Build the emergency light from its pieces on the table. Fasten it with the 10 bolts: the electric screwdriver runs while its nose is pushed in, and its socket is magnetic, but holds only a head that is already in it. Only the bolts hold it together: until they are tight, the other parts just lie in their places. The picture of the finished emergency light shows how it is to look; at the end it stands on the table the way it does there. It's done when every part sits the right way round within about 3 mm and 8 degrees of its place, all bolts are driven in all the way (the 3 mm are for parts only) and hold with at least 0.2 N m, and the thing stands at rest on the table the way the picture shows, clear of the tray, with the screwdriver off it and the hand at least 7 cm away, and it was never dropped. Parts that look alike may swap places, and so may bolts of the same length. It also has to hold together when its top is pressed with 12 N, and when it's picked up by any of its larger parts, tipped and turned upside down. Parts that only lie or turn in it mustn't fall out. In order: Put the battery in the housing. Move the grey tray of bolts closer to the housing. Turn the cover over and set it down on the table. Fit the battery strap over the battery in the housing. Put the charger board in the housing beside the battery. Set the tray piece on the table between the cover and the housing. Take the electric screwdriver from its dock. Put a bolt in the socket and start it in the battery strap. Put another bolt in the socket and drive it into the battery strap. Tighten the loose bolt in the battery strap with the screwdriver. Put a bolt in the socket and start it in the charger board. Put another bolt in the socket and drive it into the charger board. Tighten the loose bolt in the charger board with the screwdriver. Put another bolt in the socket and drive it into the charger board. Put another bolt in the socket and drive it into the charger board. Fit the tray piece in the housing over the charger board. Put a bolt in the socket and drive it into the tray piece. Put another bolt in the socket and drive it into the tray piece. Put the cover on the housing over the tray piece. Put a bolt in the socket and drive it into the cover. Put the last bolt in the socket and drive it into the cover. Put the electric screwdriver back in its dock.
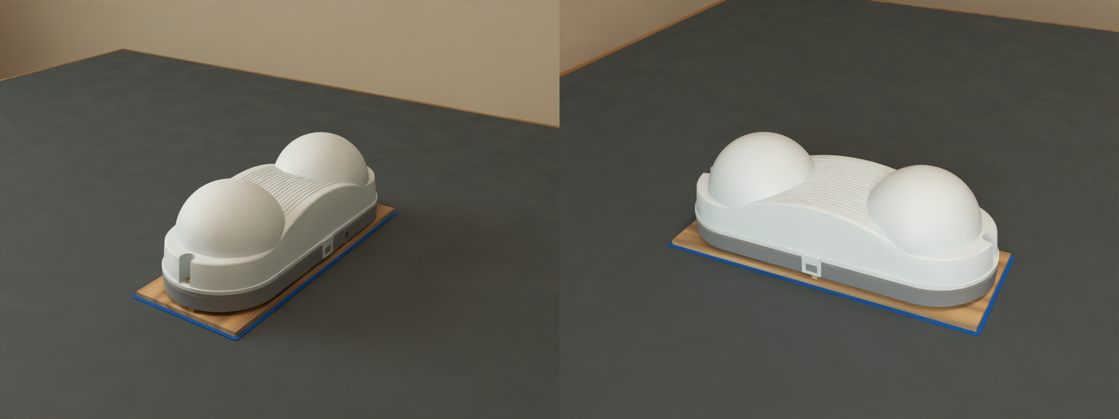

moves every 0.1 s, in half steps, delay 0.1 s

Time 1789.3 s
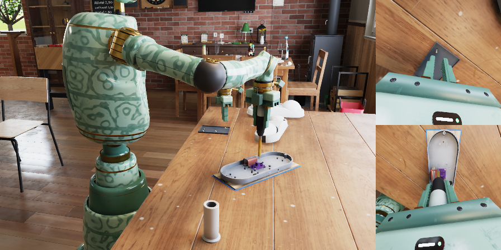C518 R565591525504600501572498431030e515535471 L544619633501600499519499402012e480548667

R498510499 L498516501500480500500
R500512500 L498520501499472502500
R501510498 L498522501499468502500
R501506498 L497522503499468502500
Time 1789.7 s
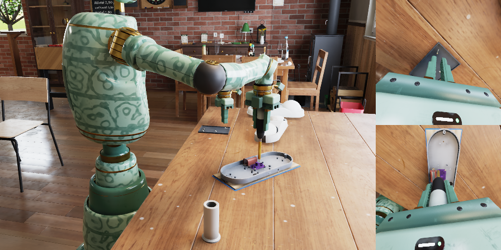C518 R565593525504600501572498431030e515536471 L543622633500600499535499406012e480550666

R498502499 L497522503499472502500
R498500499 L498522501499476502500
L498520499500486500500
R499498502 L498518499
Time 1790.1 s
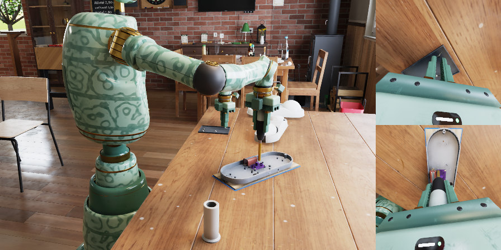C518 R565594524504600501572498431030e515536471 L543627634499600498553499415012e480552664

R499500502 L498512501
R498500501 L498506499
R496498499
hold
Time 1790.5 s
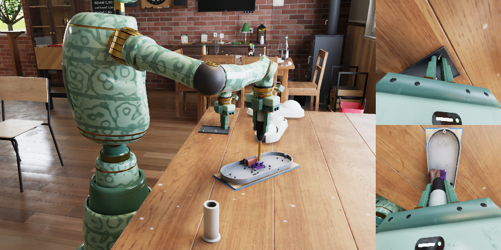C518 R565595525504600501572498431030e515536471 L543630634499600498553499415012e480553662

R499498498
R500500500
R500500500
hold
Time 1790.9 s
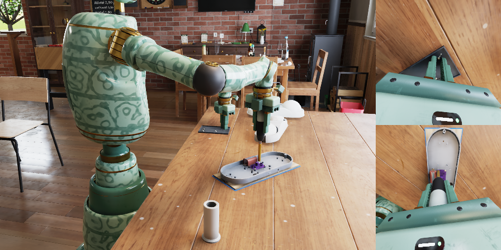C518 R565595524504600501572498431030e515537471 L543630634499600498553499415012e480553662

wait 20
R498500499
R500500500 L499500502498500499494
R500500500
R500500500
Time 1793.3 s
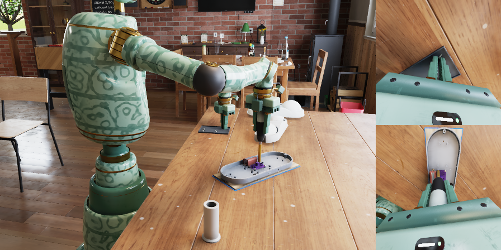C518 R565596524504600501572498431030e515537472 L543630634499600498553498415006e479553663

hold
R498500499 L498498499500500500497
L498498499500500500505
hold
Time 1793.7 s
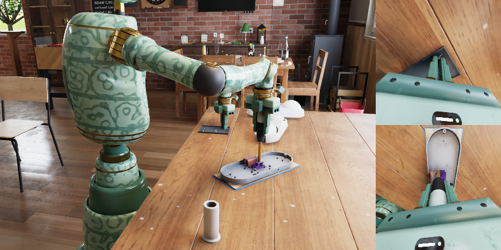C518 R565596524504600501572498431030e515537472 L543630634499600498553498415006e479553663

R500500500
R498500501
hold
R498500499 L497498497
R499500498 L491498493
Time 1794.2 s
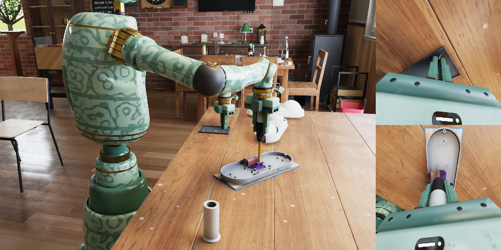C518 R565596525504600501572498431030e515537472 L543630634499600498553498415006e479553663

L486498492
L484500489
L486500490
L491500495
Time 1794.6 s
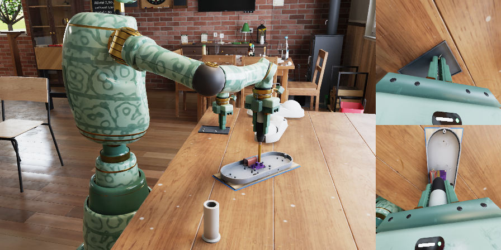C518 R565596524504600501572498431030e515537471 L540630632499600498553498415006e478554665

R501502498 L496500499500500500515
L498500499500500500506
hold
R498504499
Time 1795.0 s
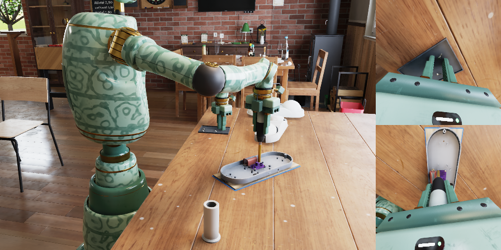C518 R565596524504600502572498431030e515537471 L539630631499600498553498415012e478554665

R500506500
R500508500
R500510500
R498510499 L502492501
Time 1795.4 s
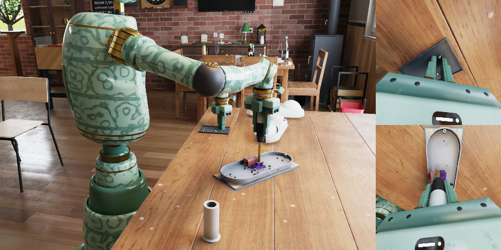C518 R565597525504600501572498431030e515537472 L539630631499600498553498415012e478554665

R499510498 L502484501502502501500
R499510498 L505476504502512501500
R500510500 L510472503501522498500
R500512500 L515468504501530498500
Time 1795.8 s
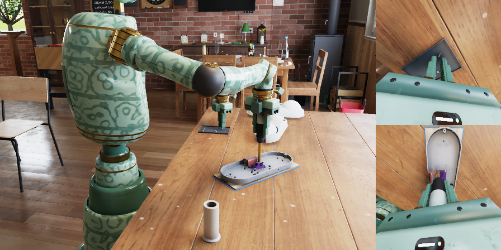C518 R565597524504600501572498431030e515538472 L540626632499600498548499412012e479552665

L517466505501534496518
L515470504501532496500
R498512499 L512478503501528498500
R498514499 L508486502500516500500
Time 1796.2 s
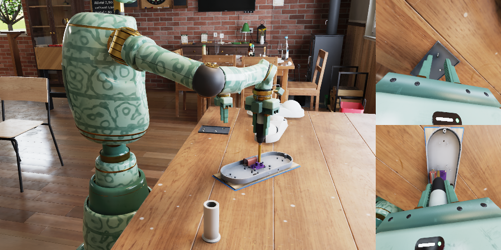C518 R565597525504600501572498431030e515538472 L543620633502600499526498403030e479549667

L506494502500506500500
hold
hold
hold
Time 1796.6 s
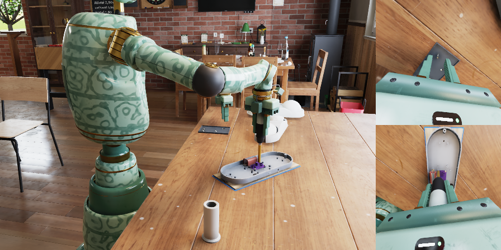C518 R565597525504600501572498431030e515538472 L544618633502600499521498402030e480549667

hold
hold
hold
hold
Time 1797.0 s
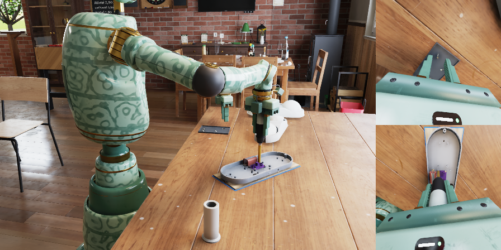C518 R565598525504600501572498431030e515538472 L544619633502600499521498402030e480549667

hold
hold
hold
hold
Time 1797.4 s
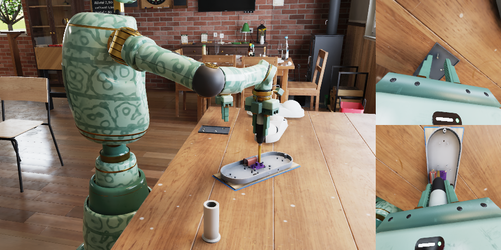C518 R565598525504600501572498431030e515538472 L544619633502600499521498402030e480549667

hold
hold
hold
hold
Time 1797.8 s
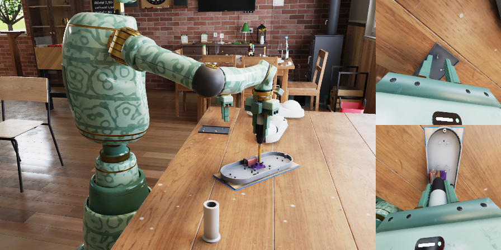C518 R565598525504600501572498431030e515538472 L544619633502600499521498402030e480549667

hold
hold
hold
hold
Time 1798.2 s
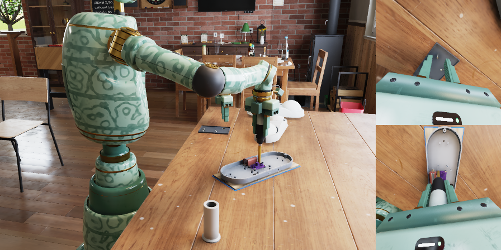C518 R565598525504600501572498431030e515538472 L544619633502600499521498402030e480549667

hold
hold
hold
hold
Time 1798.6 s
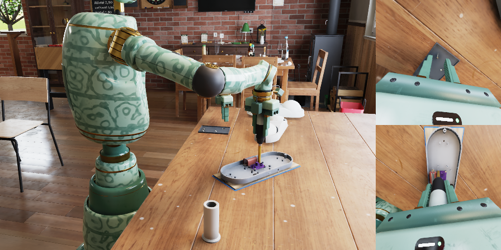C518 R565598525504600501572498431030e515538472 L544619633502600499521498402030e480549667

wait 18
R501502496503500503500
R505496491509500507500
R501496498502500501500
R490498512488502490500
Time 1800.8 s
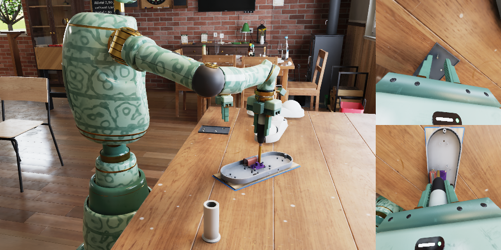C518 R565597524502600505572502431030e515538471 L544619633502600499521498402030e480549667

R491492510488500492500 L498498499
R501486498499500502500
R504482493507500506500
hold
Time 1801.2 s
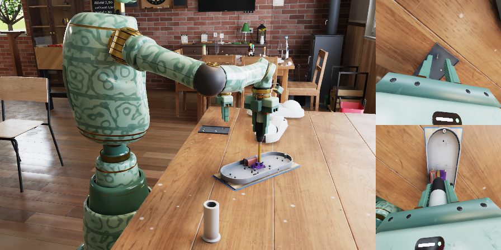C518 R565596524504600500572497431030e515537472 L544619633502600499521498402030e480549667

hold
hold
hold
hold
R498498499
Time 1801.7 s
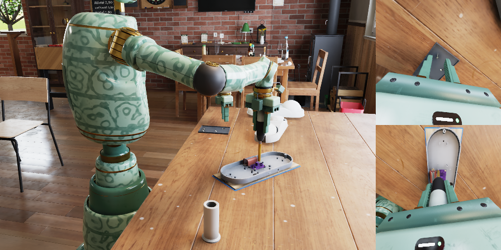C518 R565595524503600501572498431030e515537472 L544618633502600499521498402030e480549667

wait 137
L499498502
R498492499 L494496513502504501500
R497484503500502500500 L488494528502512501500
R491476516500506500500 L480492548502520499500e478488542
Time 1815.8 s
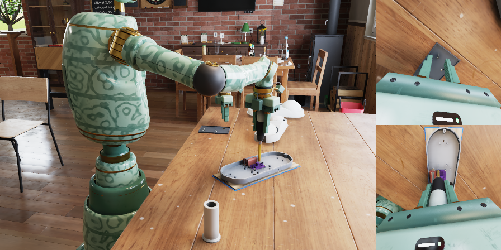C518 R565595524503600501572498431030e515536471 L544618635501600500519499402030e479548669

R485472533500510500500 L472490569502528499500
R477472554500516500500 L468486585502534499500
R468472570500524500500 L464486590502536501500
R465472580500526500500 L463486589502536501500
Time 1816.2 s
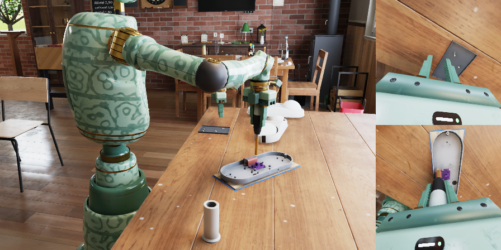C518 R562590531504600501567498426030e517534474 L539616647503600501500501400030e472546679

R462474583500528500500 L461486589504536501500
R461476587502528501500 L463488587504536499500
R459476588502528501500 L465490588504536499540
R459476586500528500500 L465490588504536501540
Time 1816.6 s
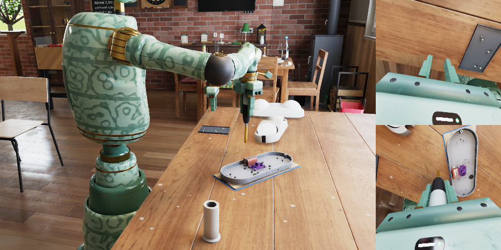C518 R554585549504600500550498413030e523532483 L531613666504600502473503404030e461544690

R460476584500528500500 L464488590504536501540
R462476585502528501500 L467488588502536501540
R464476585502528501500 L467488588502536499500
R463474587500528500500 L464488590504536499500
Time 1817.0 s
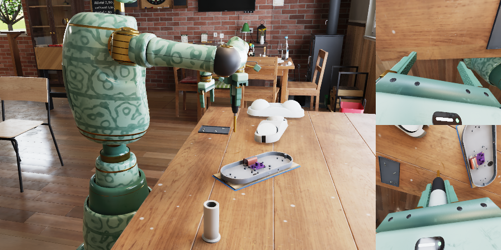C518 R545580567504600499531498405030e529527497 L524611685504600503448505414110e450542698

R461472587500526500500 L463486589504536499500
R465474581500526500500 L463486587504534499500
R468476576502524501500e500480573 L463484589504536499500
R475480559502518501500 L464484590504536499500
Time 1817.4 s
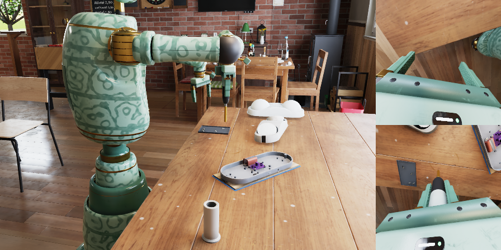C518 R538575586503600498511498401030e531520514 L516609704506600504428508431110e440539703

R483488537502512501500 L465486588504536499500
R491494516500508500500 L467488582504534499500
L466488578504532499500
L473490559502526501500
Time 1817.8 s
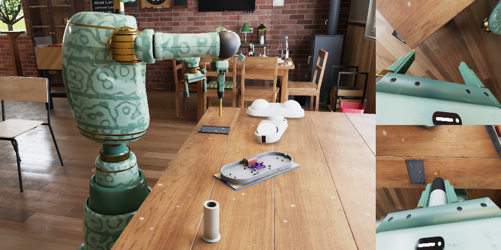C518 R534573595503600498500498400030e531518523 L509606723508600505412510453110e434537705

L482492543502518501500
L494496521
L498498508
hold
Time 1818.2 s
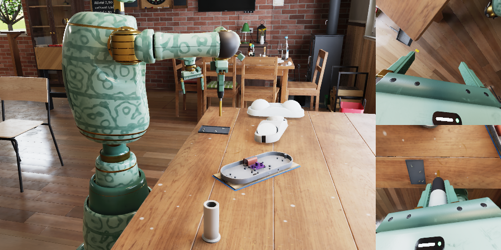C518 R534573595503600498500498400030e531518523 L505605733509599505407510466110e432536706

hold
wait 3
B500500499
B500499493
B500498482
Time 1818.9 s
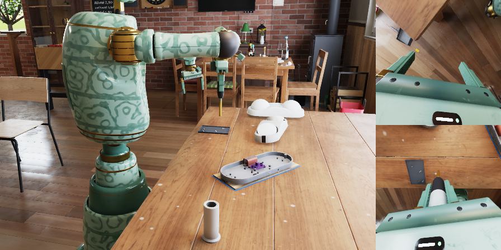C518 R534573595503600498500498400030e531518523 L505604733509599505407510466110e432536706

B500498470
B500497459
B499495449
B499495442
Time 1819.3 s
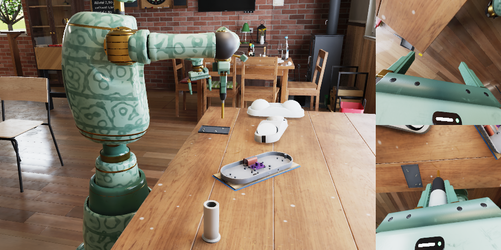C518 R536573585503600498491498400030e527518513 L519605724510599504404510474110e444536703

B499494434
B499494427
B499493423
B499493422
